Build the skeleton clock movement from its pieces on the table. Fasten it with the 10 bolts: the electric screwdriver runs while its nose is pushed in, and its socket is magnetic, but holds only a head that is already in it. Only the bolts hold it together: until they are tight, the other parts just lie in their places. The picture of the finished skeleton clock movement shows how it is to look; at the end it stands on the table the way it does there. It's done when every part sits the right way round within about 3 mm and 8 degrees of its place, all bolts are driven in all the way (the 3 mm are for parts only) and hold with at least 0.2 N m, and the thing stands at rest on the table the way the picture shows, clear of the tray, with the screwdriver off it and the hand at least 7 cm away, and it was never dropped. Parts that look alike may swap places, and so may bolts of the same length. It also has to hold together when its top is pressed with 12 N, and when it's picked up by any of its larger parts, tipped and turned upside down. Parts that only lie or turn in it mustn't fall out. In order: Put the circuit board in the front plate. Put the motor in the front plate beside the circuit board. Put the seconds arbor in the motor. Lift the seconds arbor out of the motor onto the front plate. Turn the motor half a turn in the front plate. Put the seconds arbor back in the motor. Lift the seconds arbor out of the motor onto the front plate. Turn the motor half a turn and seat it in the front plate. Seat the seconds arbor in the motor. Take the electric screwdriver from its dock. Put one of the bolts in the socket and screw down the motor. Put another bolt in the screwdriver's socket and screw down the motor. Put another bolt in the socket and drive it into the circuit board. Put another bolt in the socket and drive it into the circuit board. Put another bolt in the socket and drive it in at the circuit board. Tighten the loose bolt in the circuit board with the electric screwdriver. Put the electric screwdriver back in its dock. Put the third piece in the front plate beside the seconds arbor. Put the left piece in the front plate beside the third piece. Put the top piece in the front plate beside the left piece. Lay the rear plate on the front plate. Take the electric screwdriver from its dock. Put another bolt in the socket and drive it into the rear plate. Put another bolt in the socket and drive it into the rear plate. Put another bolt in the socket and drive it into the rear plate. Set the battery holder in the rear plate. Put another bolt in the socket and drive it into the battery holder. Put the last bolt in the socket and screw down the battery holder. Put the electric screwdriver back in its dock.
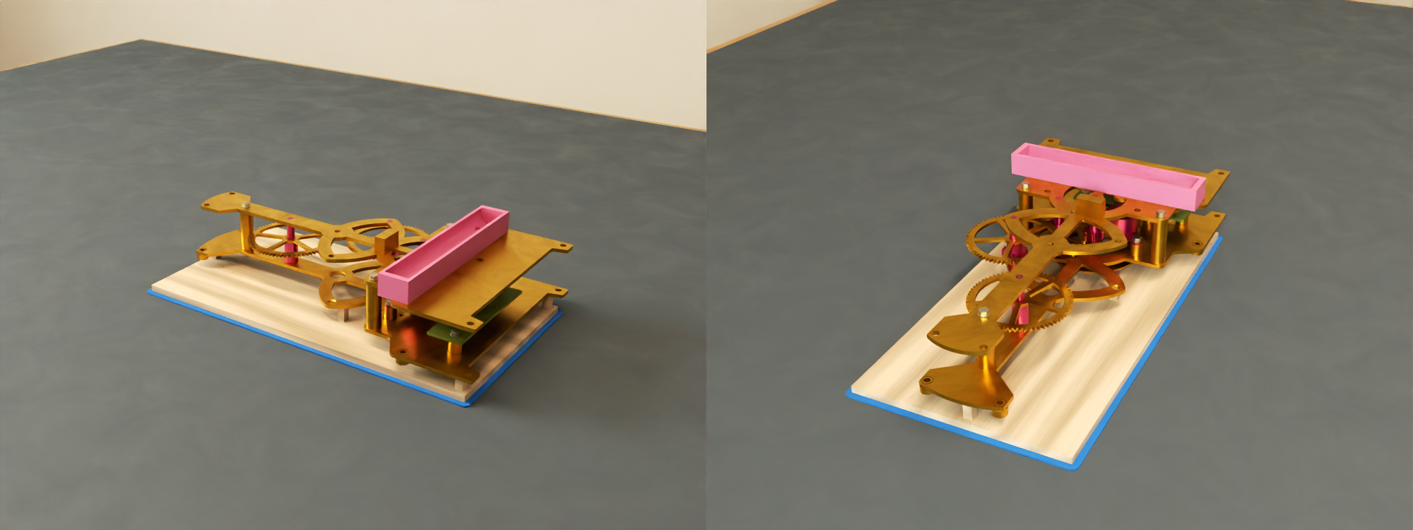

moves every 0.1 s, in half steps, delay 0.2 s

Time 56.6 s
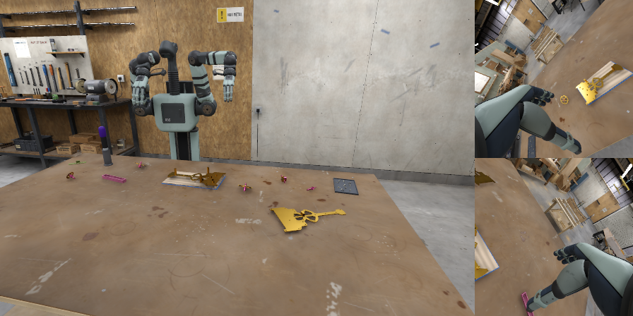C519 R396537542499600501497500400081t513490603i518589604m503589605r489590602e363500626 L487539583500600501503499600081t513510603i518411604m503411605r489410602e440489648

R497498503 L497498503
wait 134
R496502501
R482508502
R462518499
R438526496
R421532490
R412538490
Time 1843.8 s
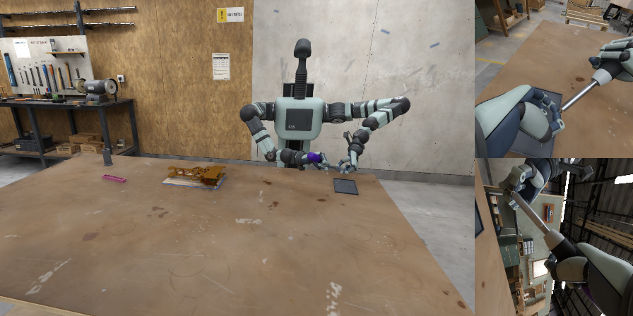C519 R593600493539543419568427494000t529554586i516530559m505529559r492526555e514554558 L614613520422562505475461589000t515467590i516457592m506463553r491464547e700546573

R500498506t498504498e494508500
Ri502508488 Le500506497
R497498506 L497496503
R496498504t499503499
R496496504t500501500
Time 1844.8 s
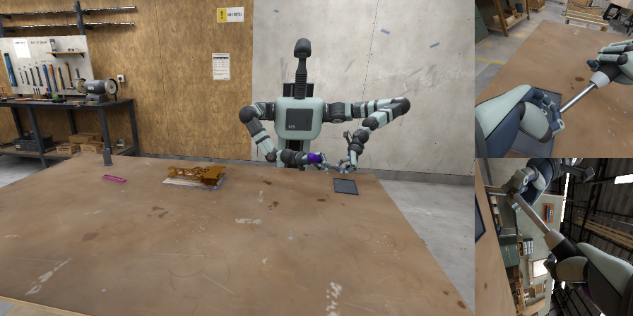C519 R593601494539543419568427494000t530554586i517530559m505529559r492526555e513555558 L614613520422562505475461589000t515467590i516457592m506463553r491464547e701547573

R501496499
R500494500
R500494503
R499494504
R499494504
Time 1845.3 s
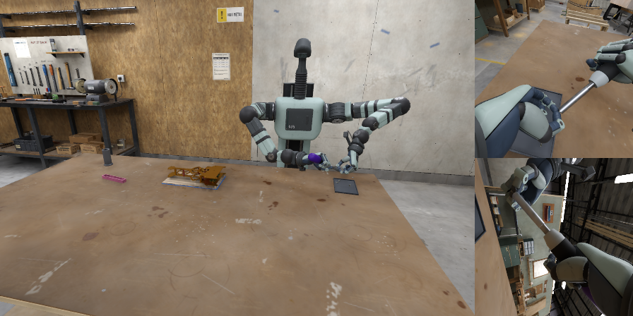C519 R594601493539544419568427494000t530554586i517530559m505529559r492526555e513555558 L614613520422562505475461589000t515467590i516457592m506463553r491464547e701547573

R497494506m500508488 Li503512492
R496496507
R494498506 Lt503487492
hold
R497500503
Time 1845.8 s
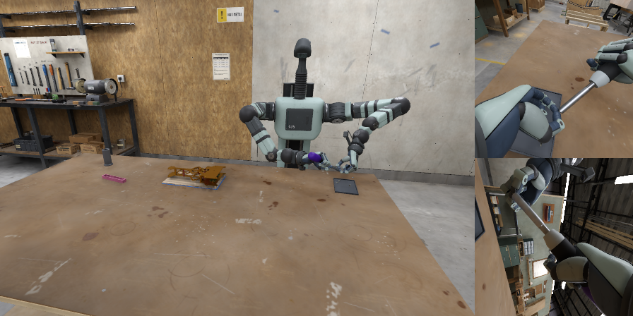C519 R594600494539543419568427494000t530553586i517530559m505529558r492526555e513555558 L614613520422562505475461589000t515467590i516457592m506463553r491464547e701547573

R497502503m500508489
R499500501r500509488
R500500500
R500498500
hold
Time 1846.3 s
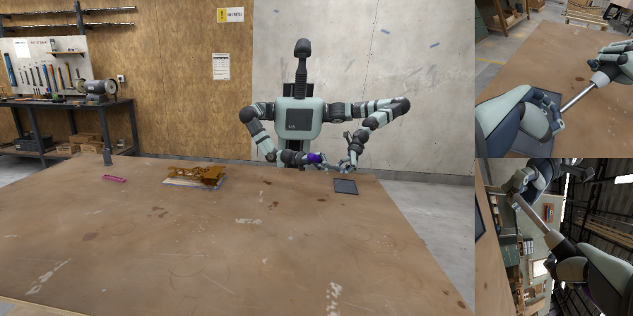C519 R594601494539543419568427494000t530553586i517530559m505529558r493526555e513555558 L614613520422562505475461589000t515467590i516457592m506463553r492464547e701547573

R499496501
hold
hold
Rr499509488
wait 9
R496496501
hold
Lt502487492
hold
hold
Li503512491
hold
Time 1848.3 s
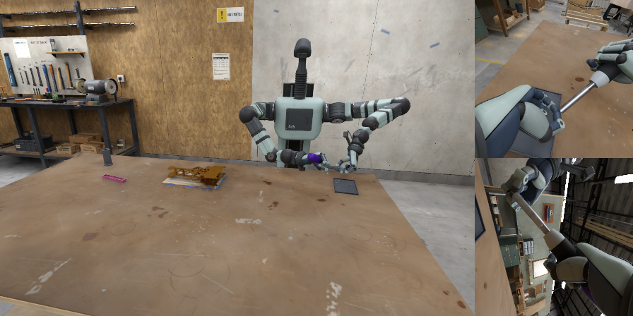C519 R594601494539544419568427494000t530553586i517530559m505529558r492526555e513555558 L614613520422562505475462589000t515467591i516457592m506463553r491464547e701547573

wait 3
R499496504i501508487
R501494504m500508490
R501494504
hold
Ri501508488 L500500503t501493496i502507496
Rt499502499 Lt500499500i500501500
R499496504 Lt500501500i500499500
Rt499503499
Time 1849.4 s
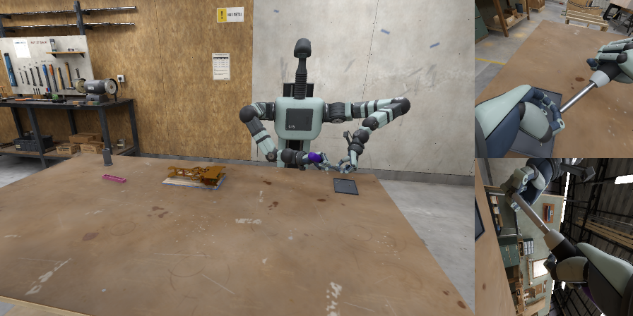C519 R594600494539543419568427494000t530553586i516530559m504529559r492526555e513555558 L614613520422562505475462589000t515467591i516457592m506463553r491464547e701547573

Lt500501500i500498500
Rt498503498 L497498503t500502500
Ri502508488 Lt500505500i499495500
Rt498504498 Lt500506500i499494500m500501504r500501504
Rm501508489 Lt499503500m500501506
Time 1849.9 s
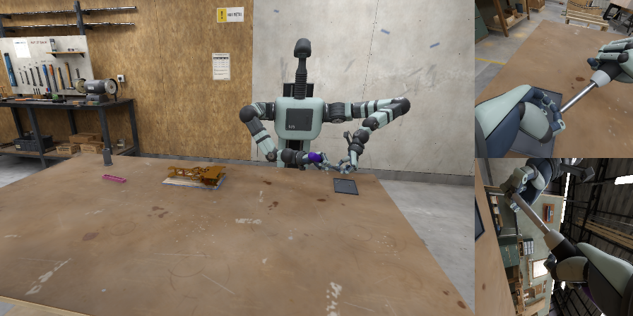C519 R594600494539543419568427494000t529554586i516530559m504529559r492526555e513554558 L614613520422562505475461589000t515469591i516455592m506463553r491464547e701547573

Rt499502499 Lt499500500m500501506r500501505
Rt499501499 Lt500498500m500500505r500501504
Lm500500502r500501504
Lt500499500i500500499m500500502
Lm500499502
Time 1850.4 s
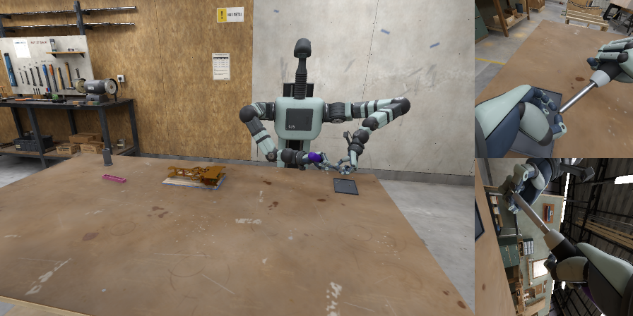C519 R594600494539543419568427494000t529553586i517530559m505529559r492526555e513554558 L614613520422562505475461589003t515472591i515449592m506464561r492466553e701547573

Rm500508489
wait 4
Rr500509488
hold
hold
hold
Rm500508489
hold
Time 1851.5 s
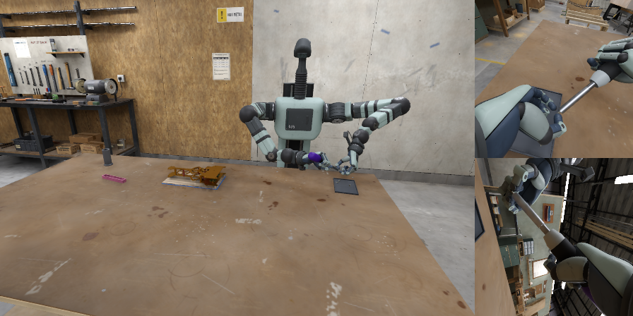C519 R594600494539543419568427494000t529553586i517530559m505529559r493526555e513554558 L614613520422562505475462589003t515472591i515449592m506463563r492466555e701547573

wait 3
Rr499509488
R496496501 L499498501t500502500i500498500
R486486497 L500498500499502499500
R473472491 L503496500497502494500i500499500
R456456491501504501500 L504494499497504492500
R443446495503508506500 L506494497497506489500
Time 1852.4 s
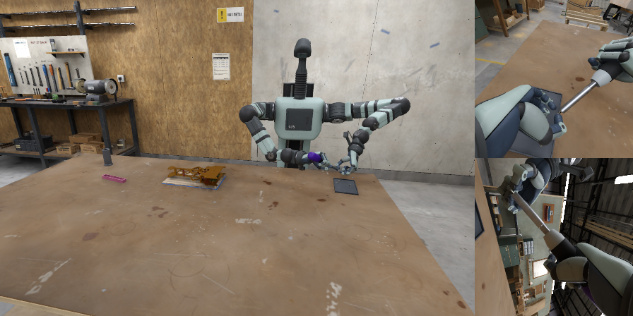C519 R592599493539543419568427494000t529553586i517530559m505529559r492526555e511552559 L615613520423563505475462589005t514473591i515448592m506463563r492466555e701547573

R428454509504514513500 L507494496496508487500
R413468522505520518500 L507494496496508487500
R404482530505524518500 L507492496496508487500
R403486532505524518500 L507492496496508487500
R402486530505524518500 L506494497496508487500
